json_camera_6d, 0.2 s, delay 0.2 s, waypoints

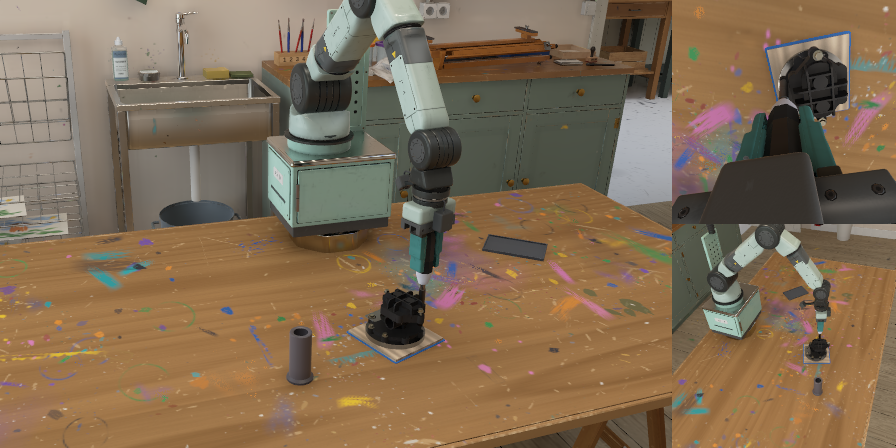R 168 71 1433, -3 92 39, -76 23 -60, 30. Camera 775, 4 -92 -39
{"arm": {"position": [0.168, 0.071, 1.433], "rotation": [0.645, 0.315, -0.696, -0.764, 0.227, -0.605], "gripper": 0.030}}

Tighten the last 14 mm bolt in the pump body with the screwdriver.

{"arm": {"position": [0.167, 0.074, 1.436], "rotation": [0.645, 0.319, -0.695, -0.763, 0.223, -0.606], "gripper": 0.000}}
